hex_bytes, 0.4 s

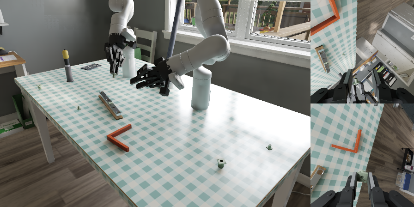R -177 310 970, -7 80 -60, -40 -57 -72, 19. L -64 319 828, -86 46 21, -49 -67 -55, 34. Camera 1339, 0 44 90, 100 1 0

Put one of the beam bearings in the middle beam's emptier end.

5744C08E1A297F6B12FFF9DE6D44BFA3F9B28E898B
